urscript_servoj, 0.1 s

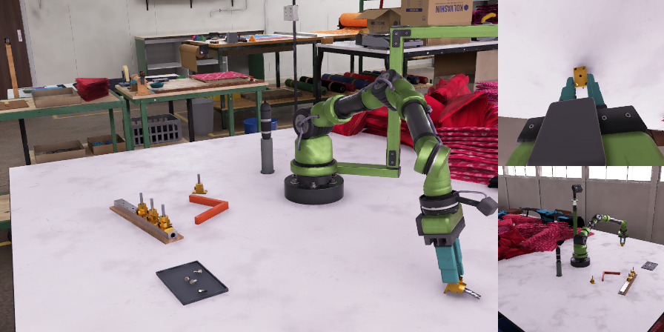R joints -58 64 -46 59 33 78 94, 459 390 41, 4 22 -98, -98 21 0, 25. Camera 1451 399 540, -89 -36 -29, -37 93 -4
servoj([-1.0131, 1.1216, -0.7967, 1.0330, 0.5798, 1.3588, 1.6330])
rq_move(188)

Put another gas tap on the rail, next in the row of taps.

servoj([-1.0124, 1.1176, -0.7980, 1.0297, 0.5737, 1.3671, 1.6329])
rq_move(255)
